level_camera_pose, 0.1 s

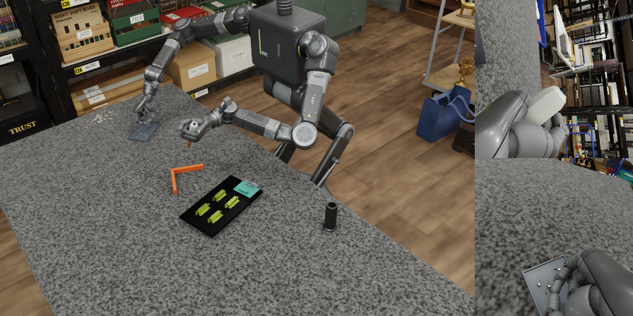R -457 1109 1695, 24 93 -26, -91 13 -39, 0, tips 18 40 105, 20 53 107, 7 45 63, -10 43 56, -22 42 51. L -270 898 1354, -95 -30 -10, 4 -42 91, 0, tips 35 -64 102, 20 -39 66, 5 -38 66, -9 -34 62, -22 -32 59. Base. Camera 1155, -3 61 79, 100 5 0
R386777674524593474409513461000t500500500i500500500m500500500r500500500l500500500 L433725589405470490504458591000t500500500i500500500m500500500r500500500l500500500 B500500500

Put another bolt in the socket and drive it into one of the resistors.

R389777668538587469412522457000t502511493i501490494 L433724588405470490503458591000t500499500i501491493m500490493r499493493l500490489
